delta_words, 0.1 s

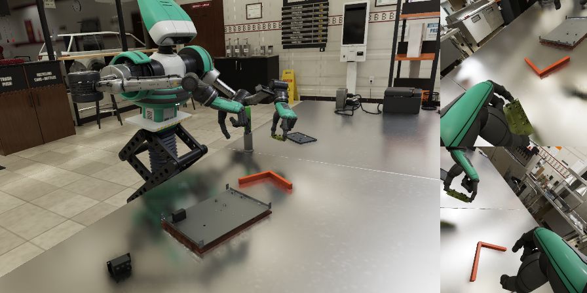R 37 293 982, 17 99 1, 99 -17 4, 30, tips 16 15 125, 15 77 125, 6 44 74, -10 40 66, -22 39 59. L 214 387 1224, -23 97 -11, -36 2 93, 46, tips 16 -5 125, 15 -87 126, 6 -45 63, -10 -43 56, -22 -42 51. Base. Camera 484, -2 32 95, 100 6 0

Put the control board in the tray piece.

R right 0 close 1i500500500m500500500r500500500l500500500 L right 1 up 35 tipaway 0 close 15t500489500i501510500m500500500r500500500l500500500 B500500500
